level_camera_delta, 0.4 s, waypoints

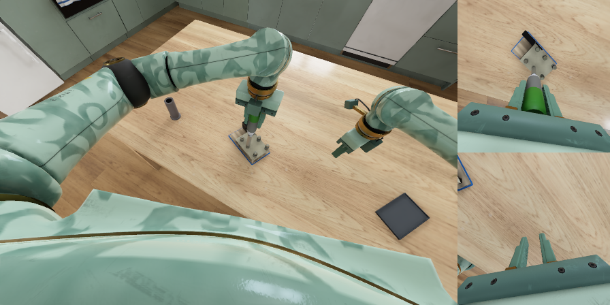R 366 478 250, 0 100 0, 87 0 50, 23. L 76 407 317, -1 100 0, 91 1 -40, 31. Base. Camera 601, 0 89 46, 100 0 0

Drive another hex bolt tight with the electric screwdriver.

R500500501 L499506500500500499469 B500500500
